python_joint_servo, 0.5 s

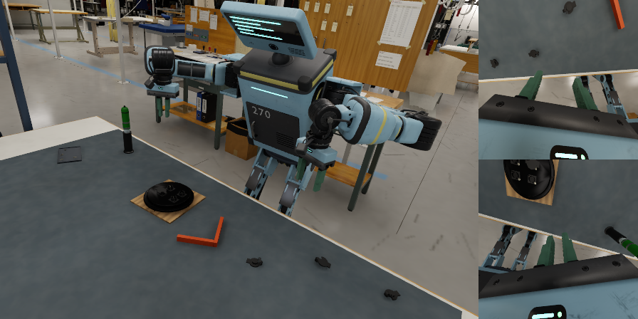R joints 114 58 -72 113 97 -106 26, 448 -292 1046, 0 1 -100, 49 -87 -1, 16. L joints 123 66 -88 113 97 -97 29, 444 338 1017, -1 0 -100, -32 -95 1, 59. Torso joints 424. Base. Camera 1191 592 1466, -73 -50 -47, -60 79 10
right.servo_j([1.989, 1.015, -1.248, 1.971, 1.697, -1.852, 0.462])
right.gripper.move(0.016)
left.servo_j([2.153, 1.155, -1.543, 1.979, 1.702, -1.699, 0.511])
left.gripper.move(0.059)
torso.move(0.424)
base.move(0.000, 0.000, 0.000)

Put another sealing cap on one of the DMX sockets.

left.servo_j([2.041, 1.355, -1.565, 1.909, 1.600, -1.611, 0.623])
